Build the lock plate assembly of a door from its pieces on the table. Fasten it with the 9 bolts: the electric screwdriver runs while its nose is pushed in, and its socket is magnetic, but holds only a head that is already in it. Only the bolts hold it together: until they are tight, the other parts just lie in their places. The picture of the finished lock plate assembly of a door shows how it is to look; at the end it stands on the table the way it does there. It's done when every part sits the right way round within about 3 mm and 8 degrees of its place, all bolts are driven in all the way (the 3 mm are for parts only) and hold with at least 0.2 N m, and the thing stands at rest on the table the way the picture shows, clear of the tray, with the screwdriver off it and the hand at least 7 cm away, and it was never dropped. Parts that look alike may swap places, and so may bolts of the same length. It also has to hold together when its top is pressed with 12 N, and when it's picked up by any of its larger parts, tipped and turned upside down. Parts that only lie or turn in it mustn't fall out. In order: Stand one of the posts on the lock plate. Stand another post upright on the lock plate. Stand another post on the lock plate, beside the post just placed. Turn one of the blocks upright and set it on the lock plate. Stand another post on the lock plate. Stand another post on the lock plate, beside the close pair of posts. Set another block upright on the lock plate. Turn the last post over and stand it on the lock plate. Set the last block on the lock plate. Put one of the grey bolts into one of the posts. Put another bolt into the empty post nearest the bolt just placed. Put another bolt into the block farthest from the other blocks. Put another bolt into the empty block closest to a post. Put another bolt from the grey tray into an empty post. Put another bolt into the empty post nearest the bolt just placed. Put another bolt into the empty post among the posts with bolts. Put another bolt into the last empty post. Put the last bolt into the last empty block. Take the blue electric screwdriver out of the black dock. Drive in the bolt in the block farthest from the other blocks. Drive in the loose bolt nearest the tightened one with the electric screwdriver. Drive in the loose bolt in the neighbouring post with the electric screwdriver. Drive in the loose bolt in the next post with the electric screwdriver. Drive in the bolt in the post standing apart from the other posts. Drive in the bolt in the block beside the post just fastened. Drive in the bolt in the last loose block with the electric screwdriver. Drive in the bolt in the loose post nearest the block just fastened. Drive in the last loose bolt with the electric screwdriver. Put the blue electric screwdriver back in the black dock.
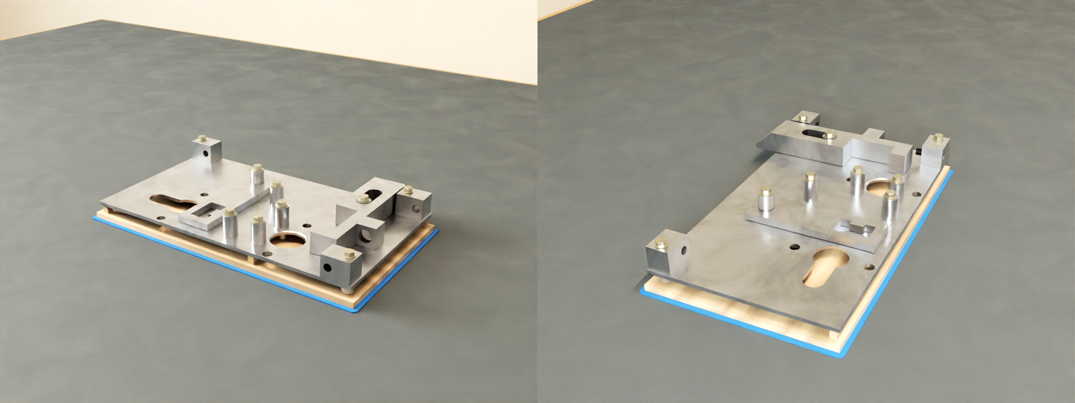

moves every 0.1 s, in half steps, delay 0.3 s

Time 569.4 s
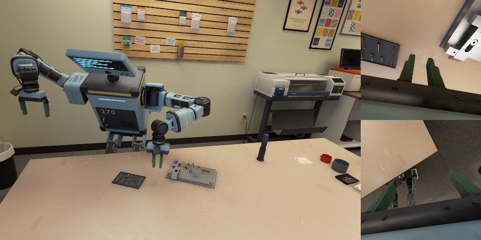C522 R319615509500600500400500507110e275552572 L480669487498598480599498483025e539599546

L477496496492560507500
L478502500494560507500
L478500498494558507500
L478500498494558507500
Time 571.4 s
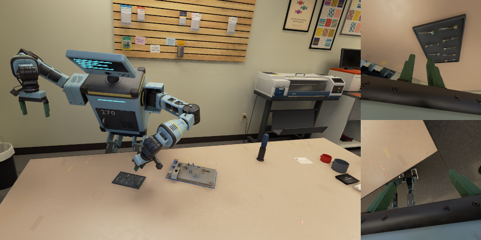C522 R319615509500600500400500507110e275553572 L455670484464586537427500431025e522604524

L476508498508558504500
L476508498509558501500
L477512500508558499500
L477514500508554499500
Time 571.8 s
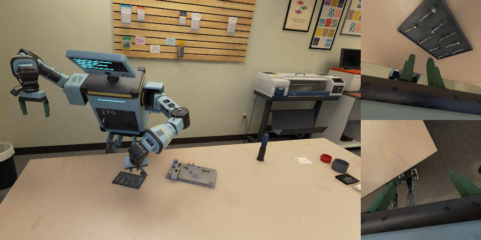C522 R319615509500600500400500507110e275553572 L450671483482582555405500469025e507606513

L477516500506546500500
L478518500504534500500
L485518499502520499500
L489516500
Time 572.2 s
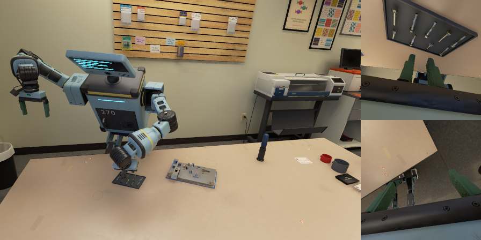C522 R319615509500600500400500507110e275553572 L445674483507578563401500510025e491609506

L496510500
hold
L500500500500500500500
hold
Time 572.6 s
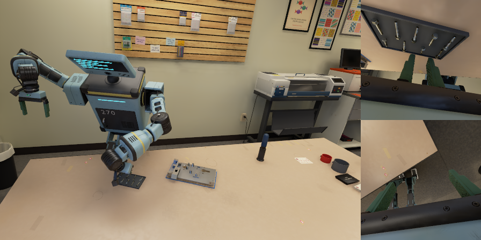C522 R319615509500600500400500507110e275553572 L442677483515577562403500523025e482611504

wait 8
L499502498500496500490
L499506496500492500500
L498510494500490500500
L499512496
L500512500
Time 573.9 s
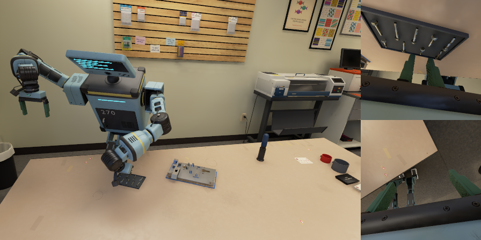C522 R319615509500600500400500507110e275553572 L442677483514577562402500522024e482612504

L501510502
L501508502
L500506500
L500504500
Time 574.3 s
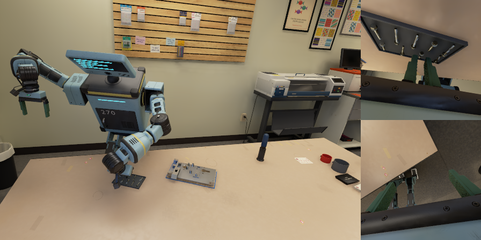C522 R319615509500600500400500507110e275553572 L441680482511577563402500517015e482613504

L500502500
L500504500
hold
L500504500
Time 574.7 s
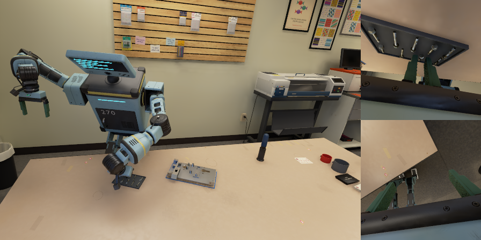C522 R319615509500600500400500507110e275553572 L442681483511577563402500517015e482614504

L500504500
L500504500
L500500500
hold
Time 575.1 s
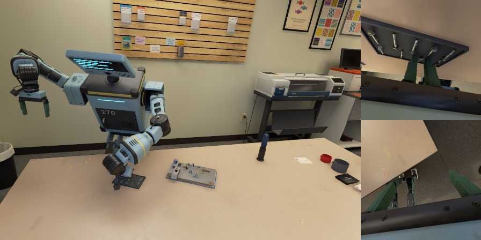C522 R319615509500600500400500507110e275553572 L442682483512577563402500518015e481615504

hold
hold
hold
hold
L500500500500500500492
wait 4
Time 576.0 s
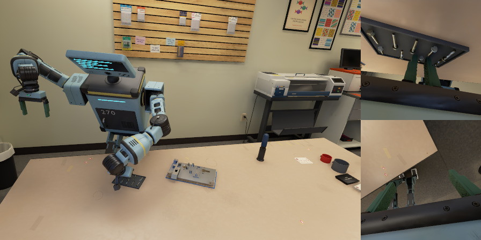C522 R319615509500600500400500507110e275553572 L442682483512577563402500518011e481615504

L502500499500500500497
hold
L500500500
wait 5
L500492500
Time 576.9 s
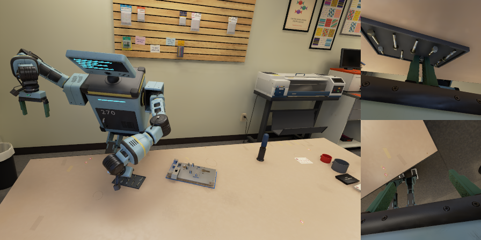C522 R319615509500600500400500507110e275553572 L442682483512577563402500517008e482615504

L500482500
L511466500496498501500
L526452501492494501500
L548448501481482501500
L566452505469470503500
L581462510460464502500
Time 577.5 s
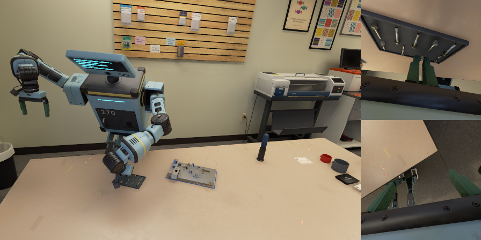C522 R318615509500600500400500507110e275553572 L442678483511578562401500517008e484612504

L586472513457462499500
L582480514457460495500e614468587
L578482513457460493500
L577482512457460488500
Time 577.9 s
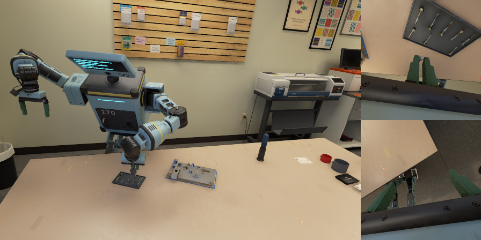C522 R319615509500600500400500507110e275553572 L456668484500589545400501498008e508603513

L579484511460460485500
L579486511461460482500
L582490514460460479500
L585492517463460475500
